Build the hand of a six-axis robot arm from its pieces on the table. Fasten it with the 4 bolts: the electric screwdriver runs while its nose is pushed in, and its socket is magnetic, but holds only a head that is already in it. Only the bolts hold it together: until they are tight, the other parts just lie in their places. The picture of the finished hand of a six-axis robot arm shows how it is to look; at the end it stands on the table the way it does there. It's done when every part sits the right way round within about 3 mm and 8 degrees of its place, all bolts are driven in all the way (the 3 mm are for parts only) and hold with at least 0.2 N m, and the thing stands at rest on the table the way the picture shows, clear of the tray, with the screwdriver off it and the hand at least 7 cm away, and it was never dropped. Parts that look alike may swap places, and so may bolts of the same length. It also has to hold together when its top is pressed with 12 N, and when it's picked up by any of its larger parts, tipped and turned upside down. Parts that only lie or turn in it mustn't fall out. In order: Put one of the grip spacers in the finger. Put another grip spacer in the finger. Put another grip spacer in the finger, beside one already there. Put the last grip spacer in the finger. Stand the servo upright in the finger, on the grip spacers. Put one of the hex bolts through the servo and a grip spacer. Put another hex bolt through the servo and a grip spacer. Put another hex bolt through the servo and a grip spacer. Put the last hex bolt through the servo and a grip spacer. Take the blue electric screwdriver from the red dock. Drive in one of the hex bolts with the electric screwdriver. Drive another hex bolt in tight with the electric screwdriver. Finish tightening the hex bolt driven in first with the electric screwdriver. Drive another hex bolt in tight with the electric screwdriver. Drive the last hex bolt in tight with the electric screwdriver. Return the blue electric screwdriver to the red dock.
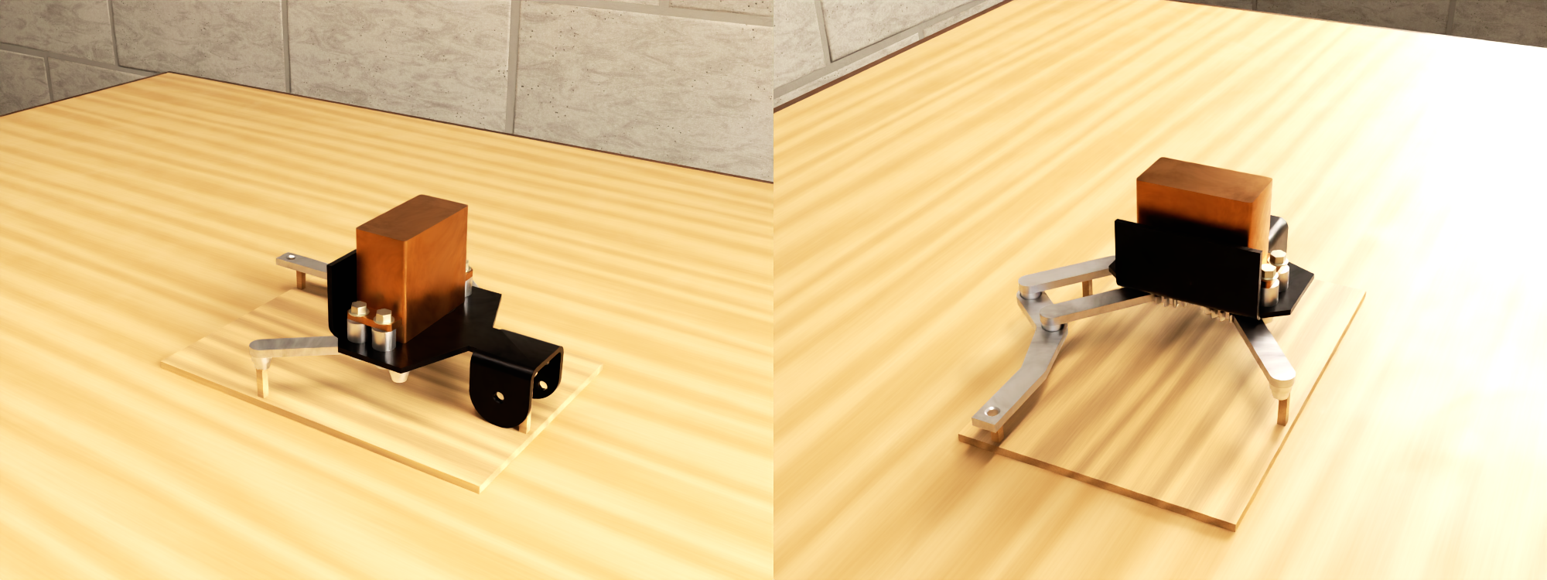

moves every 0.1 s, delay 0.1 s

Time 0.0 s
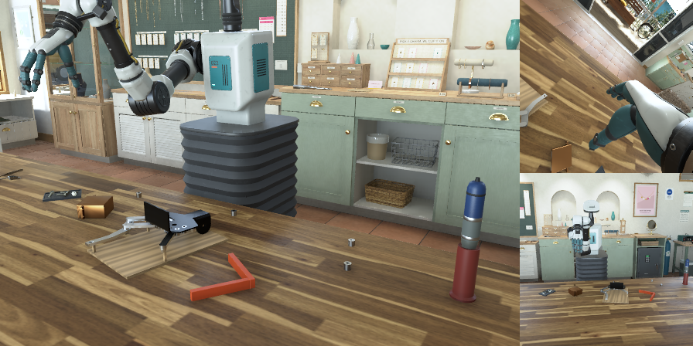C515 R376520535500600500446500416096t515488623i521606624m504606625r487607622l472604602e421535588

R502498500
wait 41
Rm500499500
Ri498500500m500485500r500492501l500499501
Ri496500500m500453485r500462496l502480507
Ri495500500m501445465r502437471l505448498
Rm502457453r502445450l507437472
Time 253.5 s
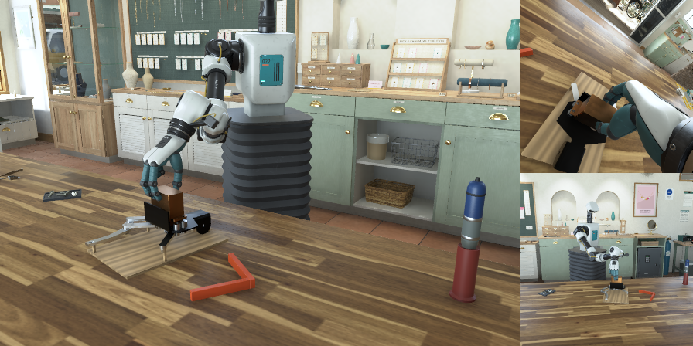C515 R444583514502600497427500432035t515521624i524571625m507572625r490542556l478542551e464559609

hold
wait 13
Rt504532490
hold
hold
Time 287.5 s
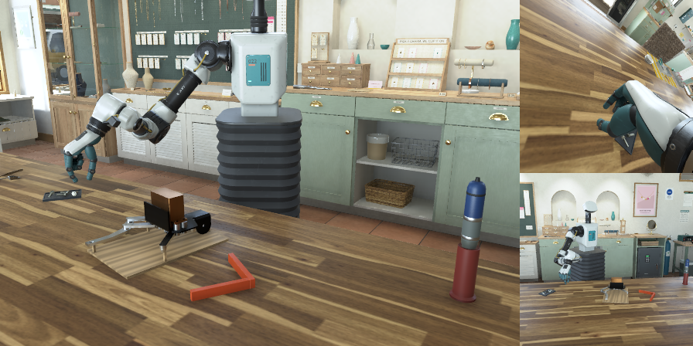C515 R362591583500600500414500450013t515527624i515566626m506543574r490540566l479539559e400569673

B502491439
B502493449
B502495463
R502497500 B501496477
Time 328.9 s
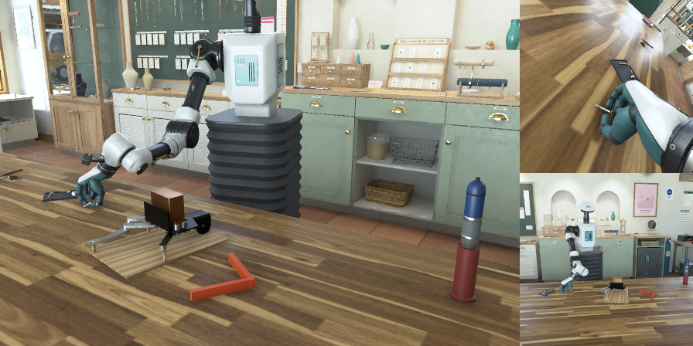C515 R370617582495599491411500546005t517532606i518561608m506544574r490540566l478539559e433572646

hold
hold
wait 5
R502498500t499503500i500496500
Rt500501499i500498499
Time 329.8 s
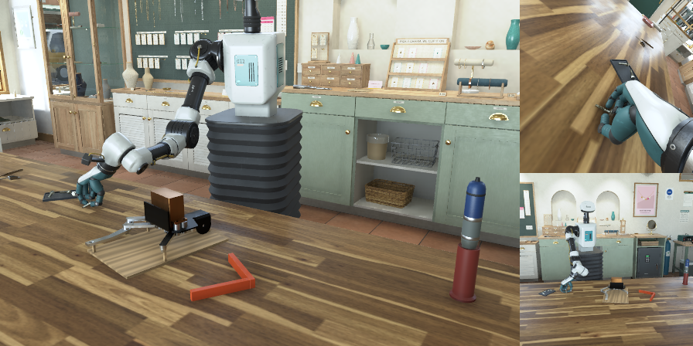C515 R371617582495599491411500546004t518534606i518561608m506544574r490540566l478539559e433572646

Rt500503498i500496498m500500497r500500498l501501498
Rt501503498i501497498r500500497
Rt500503499m500500497l501500497
Rm500500497r500500497l500500497
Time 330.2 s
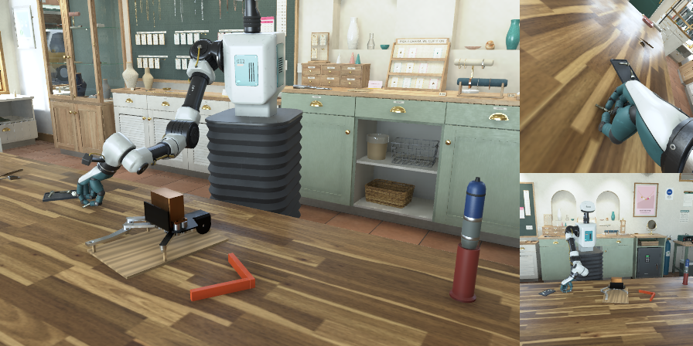C515 R371617582495599491411500546000t518537604i519557606m506544571r490540563l479539557e433572646

Ri500499500m500500497r500500497
Rt500501500i500499500m500500497l500500498
R501499501t500501500i500498500m500500497r500500497l500501498
Rm500500497
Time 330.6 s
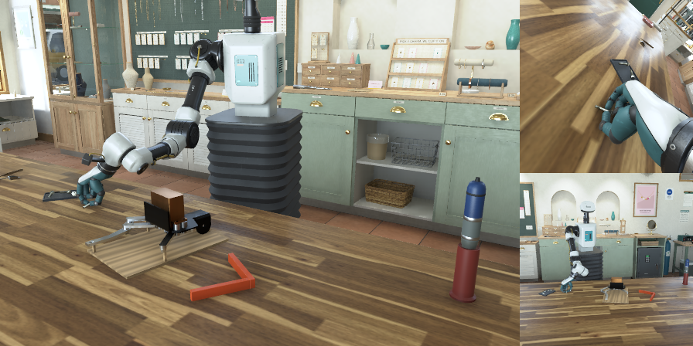C515 R371617582495599491411500546000t518538605i519556606m506544567r490540560l479539554e433572646

Rt500502500r500501498l500501498
Rm500501498
Ri500498500r500501499l500501499
Rr500501499
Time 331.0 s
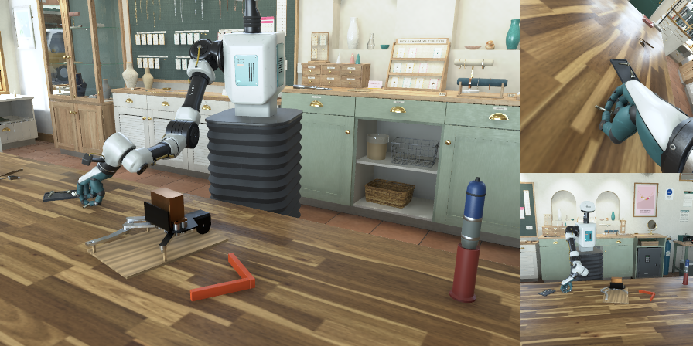C515 R371617582495599491411500546000t518538605i519556606m506545565r490541558l478541553e433572646

Rt500502499
Rr500501499
Rt500503499
hold
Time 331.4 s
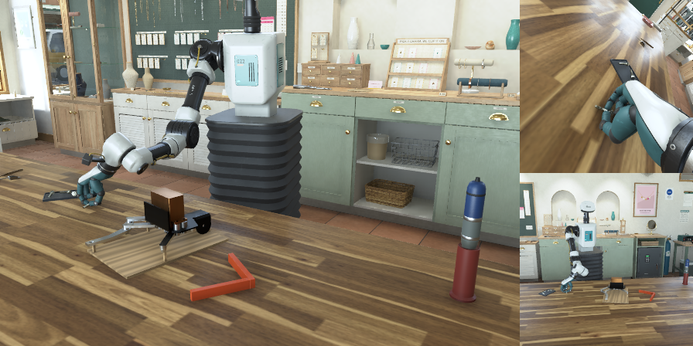C515 R371617582495599491411500546000t518539605i519555607m506545564r490542557l478541552e433572646

hold
Ri500497499
hold
hold
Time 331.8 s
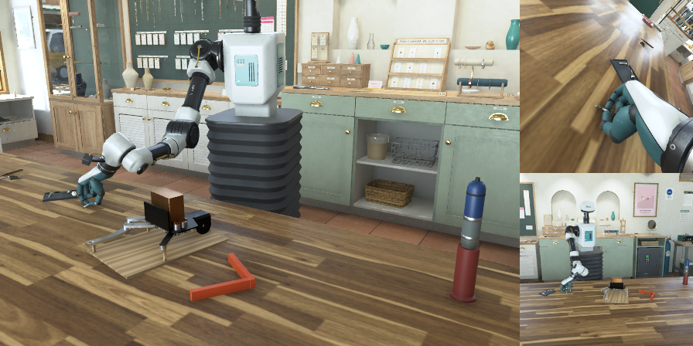C515 R371617582495599491411500546000t518539605i519555607m506545564r490542557l478541552e433572646

hold
hold
hold
Rt500502500
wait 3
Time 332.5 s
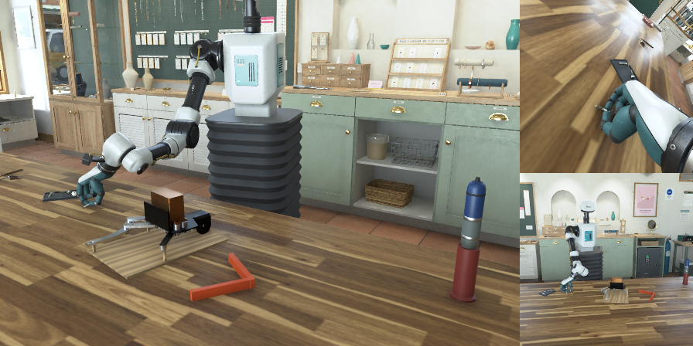C515 R371617582495599491411500546000t518539605i519555607m506545564r490542557l478541552e433572646

hold
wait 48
Rt500503499
R501495501t500504498i501496498m500500499l500500499
R501489501r499501499
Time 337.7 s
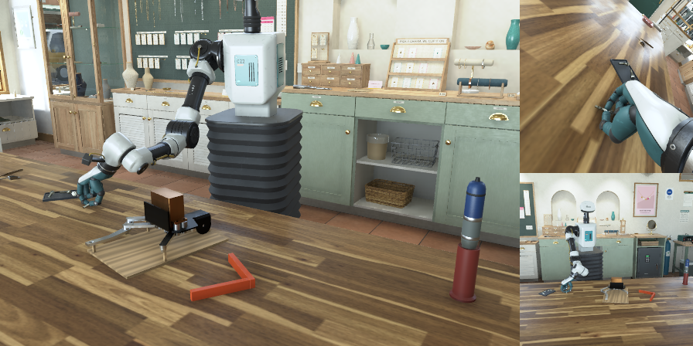C515 R371617582495599491411500546000t518539605i519555607m506545564r490542557l478541552e433572646

R501478501t500505498i501495497
R502469501
R502460501m500500499
R501456501500499500500r500500499
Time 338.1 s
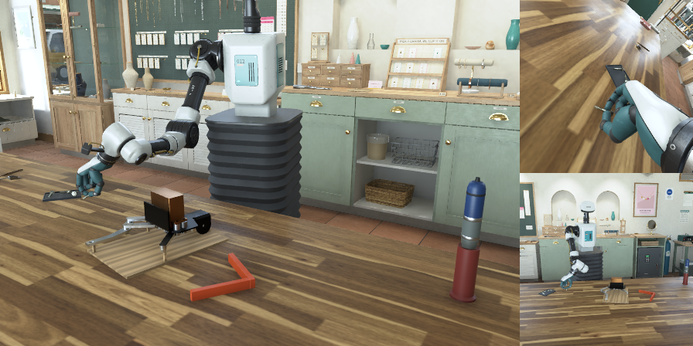C515 R371606582495599491411500546000t517539605i519555607m506545563r490543557l478541551e433572645

R501467501501494498500
R502485500502489496500
R503499499503485495500
R504504498503483494500
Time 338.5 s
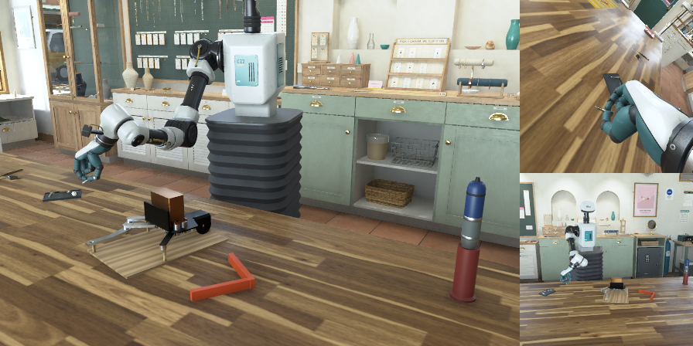C515 R372598582501600493406503534000t517539605i519555607m506545563r490543556l478541551e432571645

R504505499503481493500
R504505499503481493500
R504505499503482494500
R506506498504482494500
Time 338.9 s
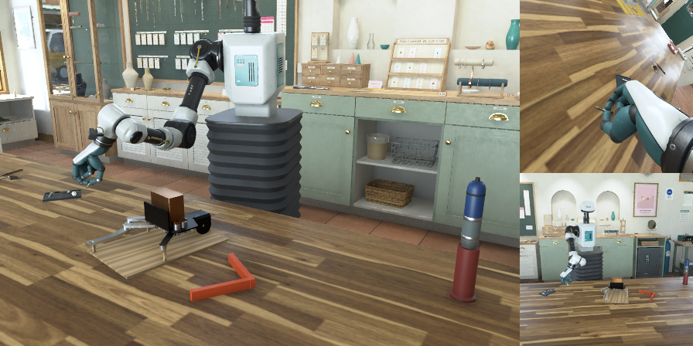C515 R373601582512599500401512508000t517539605i519555607m506545563r490543556l478541551e430572648

R506506498503482494500
R505505498503482493500
R504505499503482494500
R504504498502481495500
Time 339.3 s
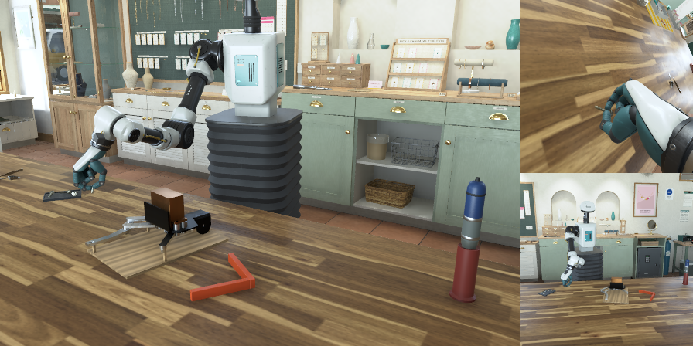C515 R375604581520598509404521482000t517539605i519555607m506545563r490543556l478541551e428572649

R505504498502481495500
R504503498501482496500
R504502498501481496500
R505502499500481497500
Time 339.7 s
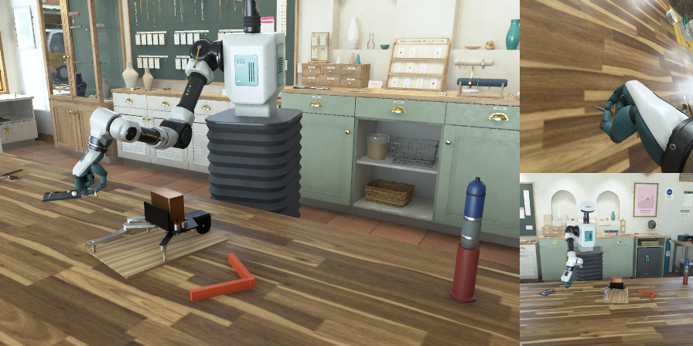C515 R377606580523596518414528457000t517539605i519555607m506545563r490543556l478541551e426573650

R505501499499481498500
R505501499499481498500
R504500498498480499500
R505501499498480499500
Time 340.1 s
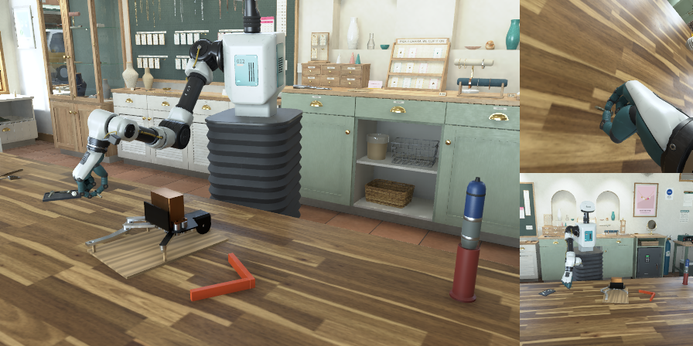C515 R378607579519595523431530434000t517539605i519555607m506545563r490543556l478541551e424573652

R505501499498481498500
R505500498498481498500
R505499499498481499500
R505499499498481499500
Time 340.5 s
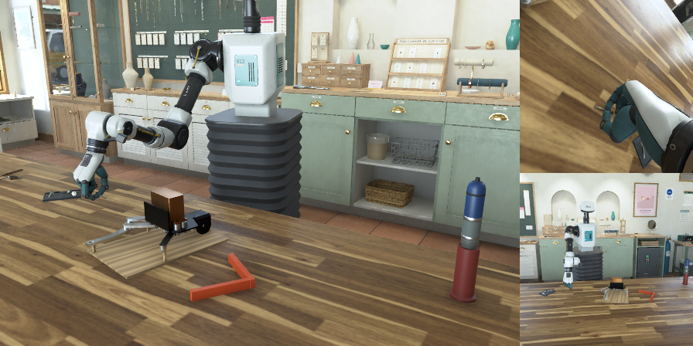C515 R380608579515596525453529417000t517539605i519555607m506545563r490543556l478541551e422574654

R505499498498481500500
R505499497497481500500
R505498497496481501500
R505497497495481501500t501504498
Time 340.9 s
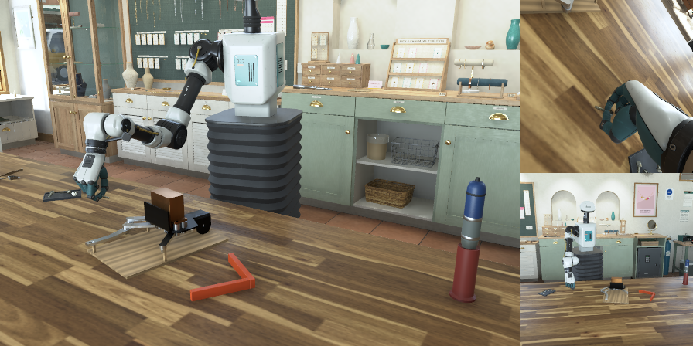C515 R381609578507597525478526406000t517539605i519555607m506545563r490543556l478541551e420574655

R505497497495481502500
R505497497494482503500
R505497497493482503500
R504497498493482503500
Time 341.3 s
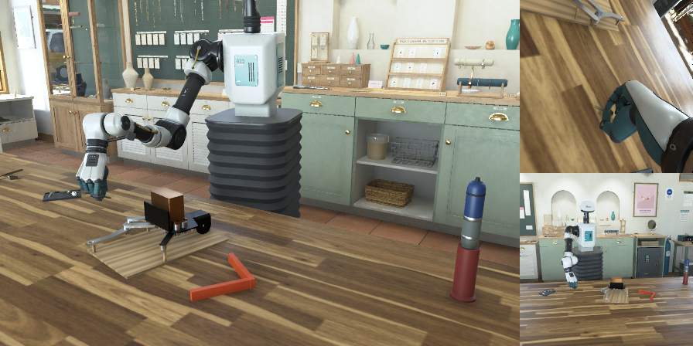C515 R383608576498598517504517402000t518539605i519555607m506545563r490543556l478541551e419574658

R504496498494481503500
R504496497494481503500
R504496496493482503500
R504497496493482503500
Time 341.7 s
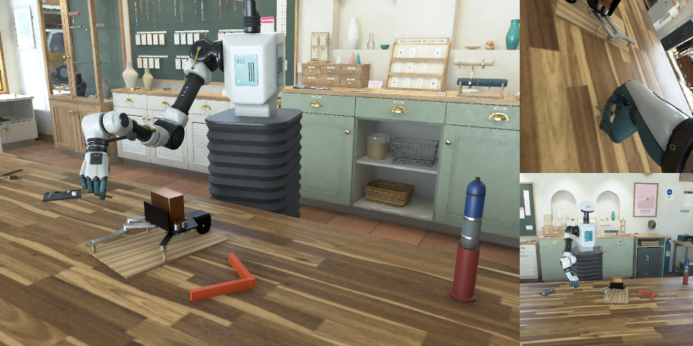C515 R384607574490599506530509405000t518539605i519555607m506545563r490543556l478541551e417574660

R505496497493482503500
R505494497492483504500
R506493496491483504500
R506493496491484504500
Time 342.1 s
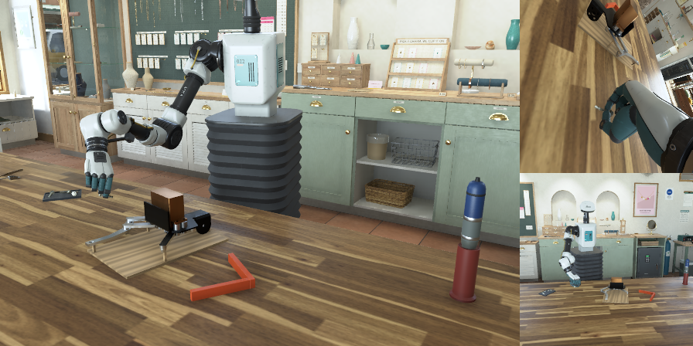C515 R385606571485599492553501415000t518539605i519555607m506545563r490543556l478541551e415575662

R506492496490484505500
R506492496490484506500
R506491496489485506500i501495498
R507491496489485506500
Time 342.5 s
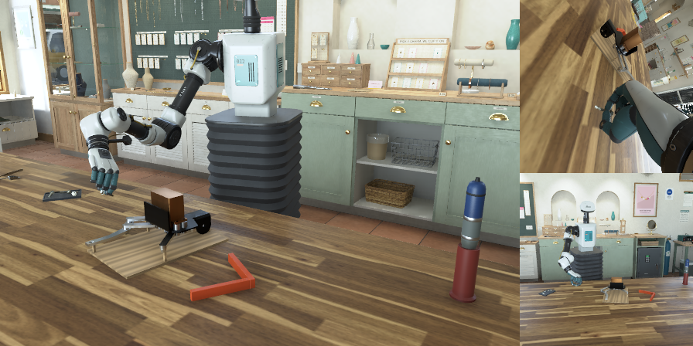C515 R387603569481595474571495430000t518539605i519555607m506545563r490543556l478541551e414575664

R507491496489485506500
R506490495489485506500
R506490495489485506500
R506489495488485506500
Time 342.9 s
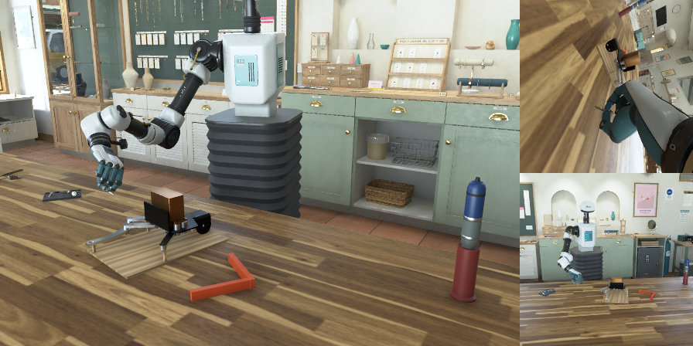C515 R389599566481587455585492448000t518539606i519555607m506545563r490543556l478541551e412575666

R507489495488485506500
R507489496488486506500
R508488496487487506500
R508488497487487507500
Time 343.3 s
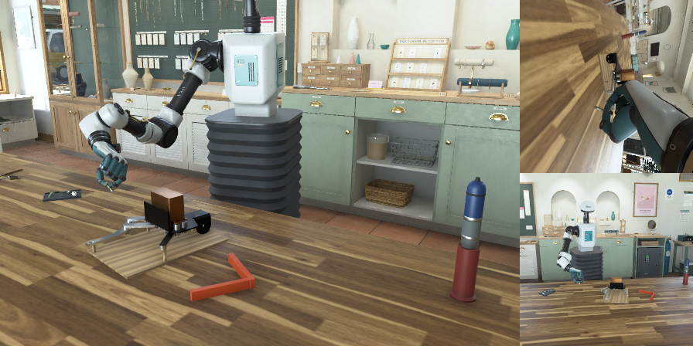C515 R392595563485576436595493469000t518539606i519555607m506545563r490543556l478541551e410574668

R508487498486488507500
R509485498486489507500
R509484498485489507500
R510483497485489507500
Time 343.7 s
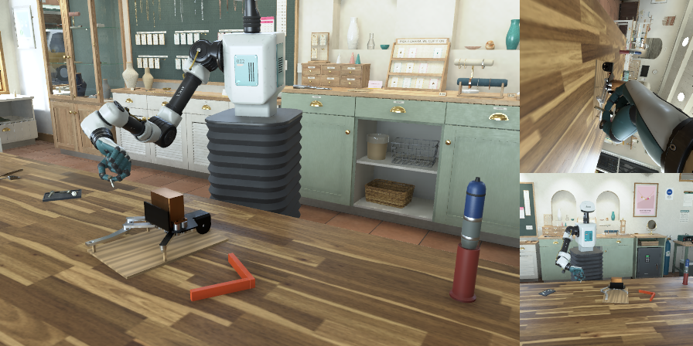C515 R396589561490559420599498486000t518539606i519555607m506545563r490543556l478541551e408574671

R509483498485489507500
R509482499485490507500
R509483499484490507500
R509484498484490507500
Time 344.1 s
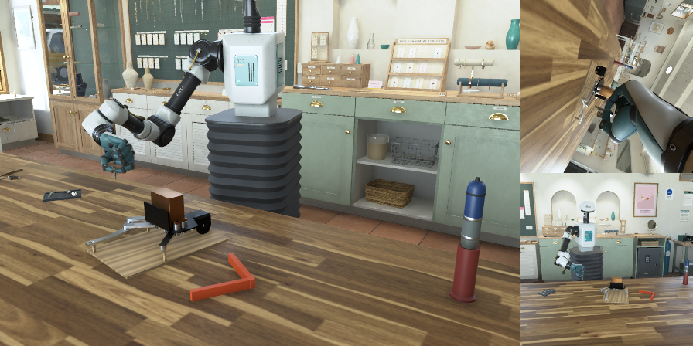C515 R399581560498539408600507501000t518539606i519555607m506545563r490543556l478541551e406574674

R508485498485490507500
R507485497487491506500
R506487497490493505500
R505491498493495504500
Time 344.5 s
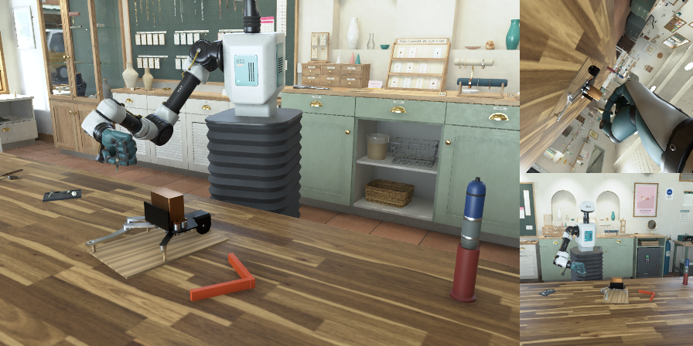C515 R402575558507522403598517511000t518539606i519555607m506545563r490543556l478541551e404573674

R503495500496497502500
Ri501495497
hold
hold
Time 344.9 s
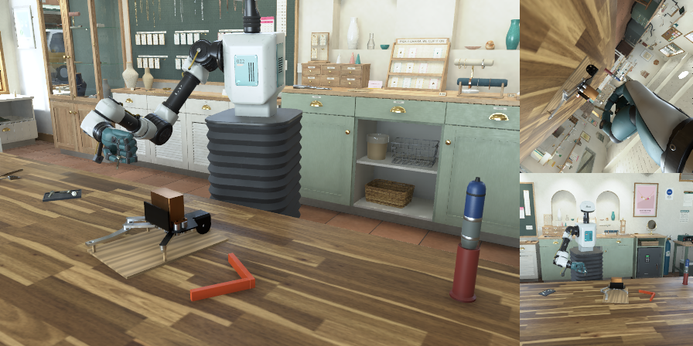C515 R403574558509518402597519513000t518539606i519554607m506545563r490543556l478541551e404572673

hold
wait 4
B500497505
B502490516
B504480531
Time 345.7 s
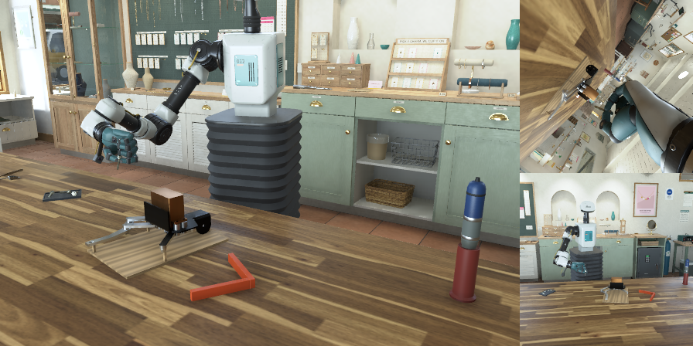C515 R405574557511518402597519515000t518539606i519554607m506545563r490543556l478541551e402572672

R498499500 B506471545
B507463557
B508457566
B510454572
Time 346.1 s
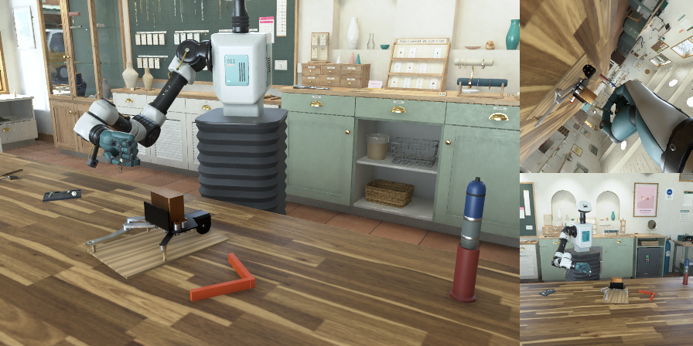C515 R410574545526518405594519530000t518539606i519554607m506545563r490543556l478541551e391572659

B511453575
B510454573
B509457569
B508461562
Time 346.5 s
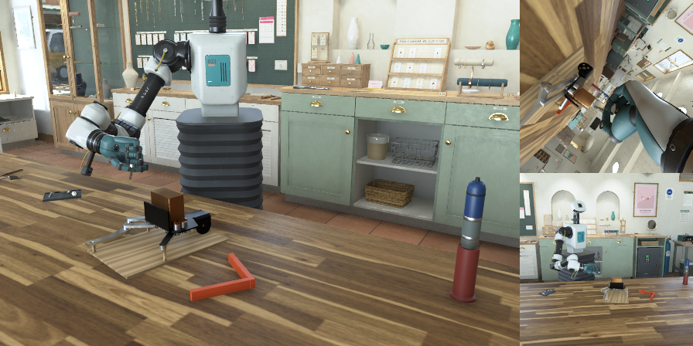C515 R423574531546518413585519549000t518539606i519554607m506545563r490543556l478541551e380572638

B507468551
B505476538
B503486523
B501494509
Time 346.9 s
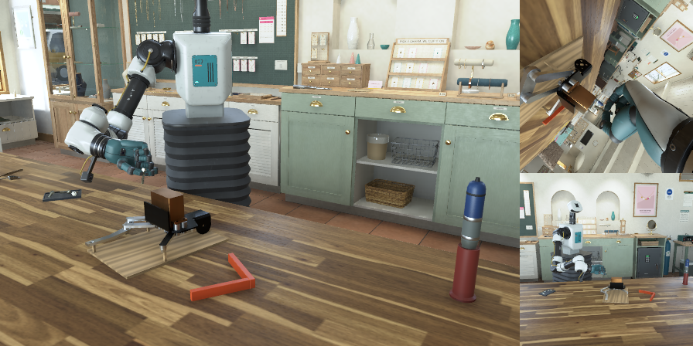C515 R431575524556518419579519559000t518539606i519554607m506545563r490543556l478541551e376573625

hold
hold
hold
hold
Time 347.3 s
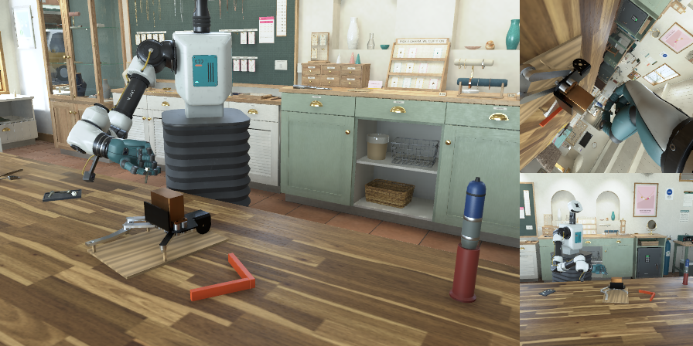C515 R432574525556518419579519559000t518539606i519554607m506545563r490543556l478541551e376573625

hold
hold
hold
hold
hold
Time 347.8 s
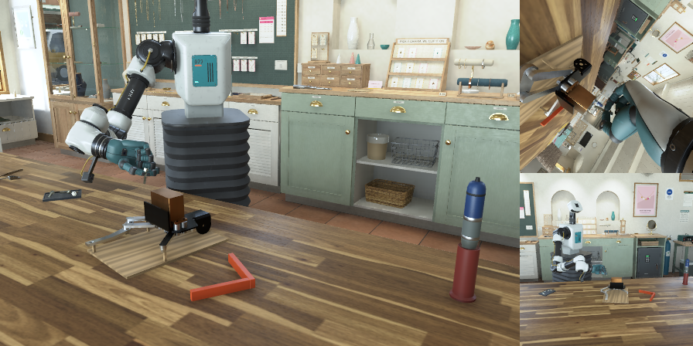C515 R431574524556518419579519559000t518539606i519554607m506545563r490543556l478541551e376572625

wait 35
Rt501504498
hold
hold
hold
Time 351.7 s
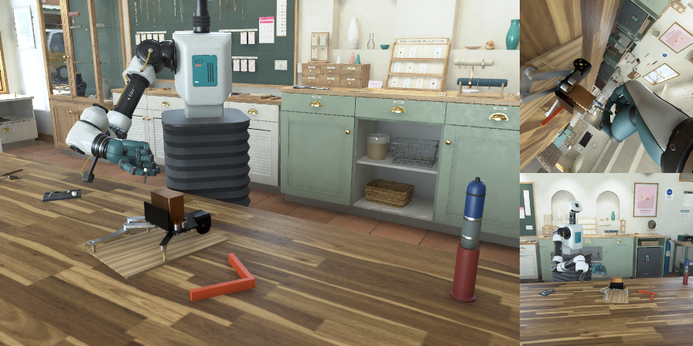C515 R431574524556518419579519559000t518539606i519554607m506545563r490543556l478541551e376572625

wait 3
R504502499
R508508496501500501500
R511516494502500502500
R510521493
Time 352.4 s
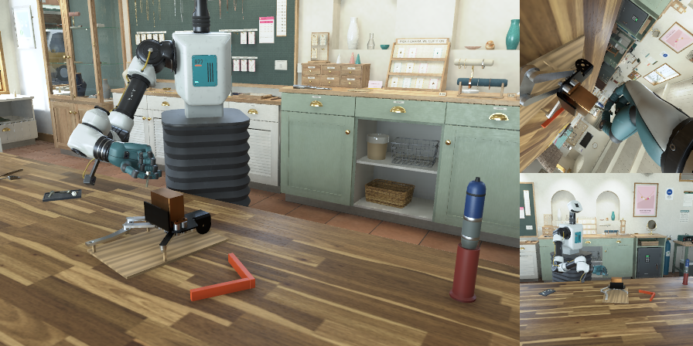C515 R434578522556520420578519559000t518539606i519554607m506545563r490543556l478541551e380573624

R507520494
R505517495
R504513497
R505510499
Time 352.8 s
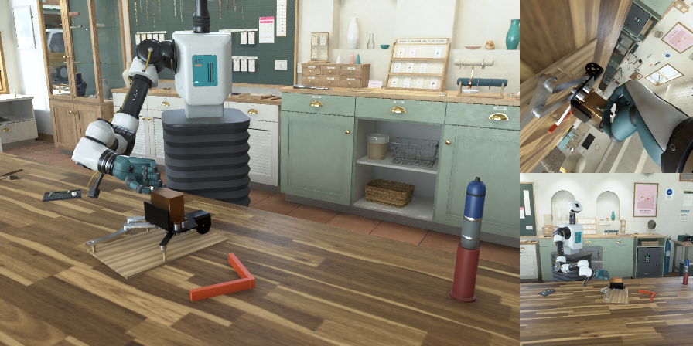C515 R436587520556521420578519559000t518539606i519554607m506545563r490543556l478541551e385574622

R503505500
hold
R501498501
hold
hold
